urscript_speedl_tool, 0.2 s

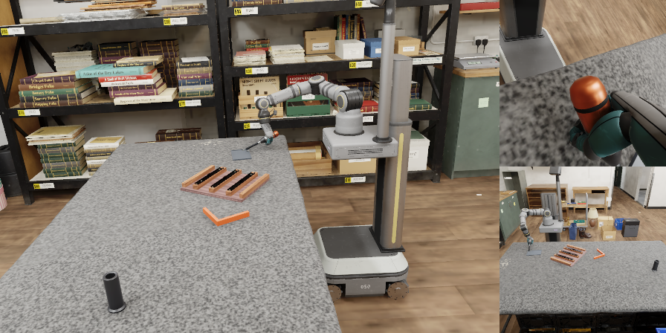R 60 716 2178, -10 91 40, 29 41 -87, 0, tips 13 33 102, 17 39 104, 3 35 101. Base. Camera 743, -2 36 93, 100 6 0

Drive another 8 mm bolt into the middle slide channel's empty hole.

speedl(in_tool([-0.002, 0.001, 0.003, 0.00, 0.00, 0.00]), a=5)
rq_move(255)
set_thumb([0.000, 0.000, 0.000])
set_index([0.000, 0.000, 0.000])
set_middle([0.000, 0.000, 0.000])
set_base([0.000, 0.000, 0.00])
